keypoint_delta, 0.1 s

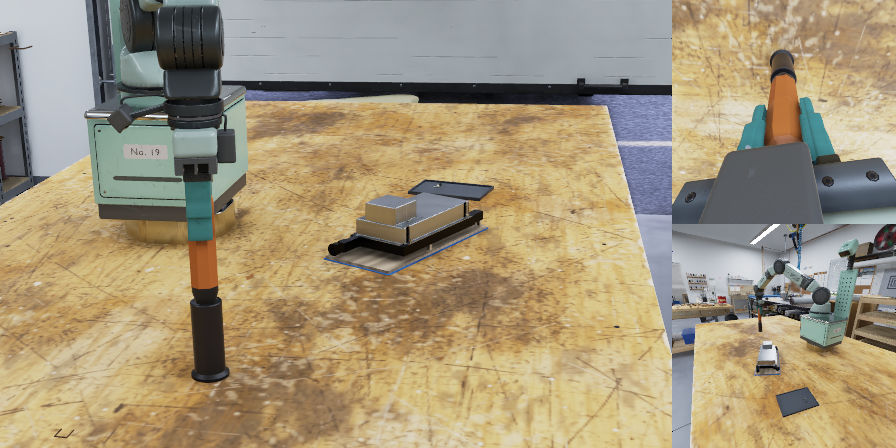R -171 375 1204, -1 100 -3, 10 -2 -99, 32. Camera 570, -1 30 95, 100 2 0

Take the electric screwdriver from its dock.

R500482499503499470497501534
